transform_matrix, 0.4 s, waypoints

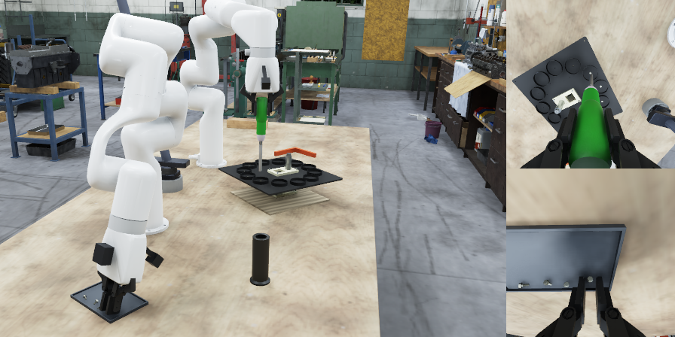R 170 -759 32, -15 -27 -95, 87 -49 0, 13. L 347 -92 327, 1 -2 -100, -95 -30 0, 34. Camera 630 -1581 596, -19 94 -29, 98 21 2
right matrix: 0.462 0.874 -0.148 0.170 0.832 -0.485 -0.271 -0.759 -0.309 0.002 -0.951 0.032; gripper: 0.013
left matrix: 0.298 -0.954 0.010 0.347 -0.954 -0.299 -0.018 -0.092 0.020 -0.005 -1.000 0.327; gripper: 0.034

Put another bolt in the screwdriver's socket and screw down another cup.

right matrix: 0.463 0.876 -0.133 0.168 0.842 -0.481 -0.244 -0.760 -0.278 0.000 -0.961 0.041; gripper: 0.010
left matrix: 0.298 -0.955 0.012 0.347 -0.954 -0.298 -0.017 -0.092 0.020 -0.006 -1.000 0.327; gripper: 0.000
